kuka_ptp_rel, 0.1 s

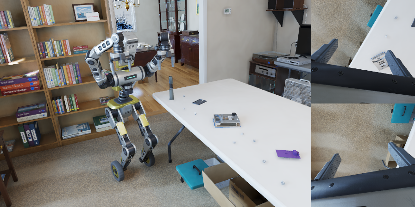R joints 149 24 -125 57 -44 115 -154, 441 -232 1219, 0 0 -100, 0 100 0, 110. L joints 133 12 -102 49 -55 115 -139, 474 106 1183, 1 0 -100, -1 100 0, 110. Torso joints 308. Base. Camera 1834 -912 1580, -78 51 -37, 57 81 -8

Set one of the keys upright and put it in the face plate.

L: PTP_REL {A1 0.08, A2 0.25, A3 -0.04, A4 0.32, A5 0.06, A6 -0.04, A7 0.56}
